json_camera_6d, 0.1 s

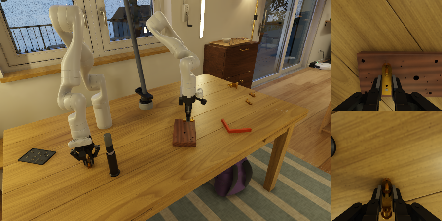R -362 236 967, 4 88 47, -96 15 -21, 17. L 128 36 1176, 3 87 49, -9 49 -87, 17. Camera 687, -3 -88 -48
{"right": {"position": [-0.362, 0.236, 0.967], "rotation": [0.262, 0.448, -0.854, -0.964, 0.155, -0.215], "gripper": 0.017}, "left": {"position": [0.128, 0.036, 1.176], "rotation": [0.996, 0.016, -0.092, -0.088, 0.487, -0.869], "gripper": 0.017}}

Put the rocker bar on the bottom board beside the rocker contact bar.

{"right": {"position": [-0.361, 0.236, 0.967], "rotation": [0.263, 0.448, -0.855, -0.964, 0.154, -0.216], "gripper": 0.009}, "left": {"position": [0.129, 0.050, 1.185], "rotation": [0.995, 0.017, -0.094, -0.090, 0.484, -0.871], "gripper": 0.009}}
